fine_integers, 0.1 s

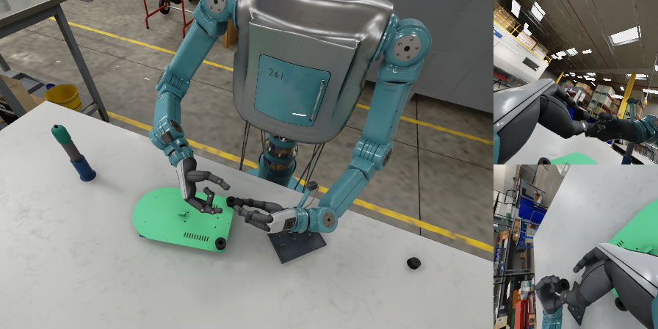R 486 -50 935, 0 100 0, 71 0 -70, 29, tips 15 17 124, 15 77 125, 7 44 74. L 484 4 934, 0 -100 -1, -87 0 -50, 13, tips 15 -27 124, 15 -65 125, 6 -45 62. Base. Camera 799 105 1490, -61 -19 -77, -37 92 7
48613,-5047,93473,-14765,-6231,-6179,2851,1535,1672,12425,1524,7656,12544,651,4390,7397,48430,420,93409,9176,-15876,15775,1268,1518,-2723,12399,1515,-6464,12516,636,-4518,6250,0,0,0

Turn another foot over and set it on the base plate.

48509,-4749,93473,-14766,-6231,-6179,2832,1543,1656,12426,1527,7665,12543,652,4382,7364,48432,421,93412,9176,-15875,15776,0,1608,-3879,12111,1679,-5348,12217,637,-4440,6314,0,2,0
